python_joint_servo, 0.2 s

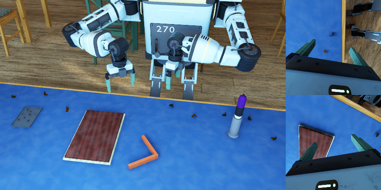R joints 79 52 -68 122 72 -97 30, 400 -230 147, 0 0 -100, -57 82 0, 110. L joints 90 17 -85 120 73 -99 -8, 324 17 156, 0 0 -100, -95 32 0, 110. Torso joints 458. Base. Camera 1452 56 878, -80 -14 -59, -17 99 0
right.servo_j([1.376, 0.904, -1.187, 2.127, 1.261, -1.692, 0.531])
right.gripper.move(0.110)
left.servo_j([1.573, 0.299, -1.482, 2.099, 1.271, -1.722, -0.137])
left.gripper.move(0.110)
torso.move(0.458)
base.move(0.000, 0.000, 0.000)

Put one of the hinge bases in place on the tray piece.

left.servo_j([1.566, 0.299, -1.542, 2.075, 1.233, -1.666, -0.415])
left.gripper.move(0.070)
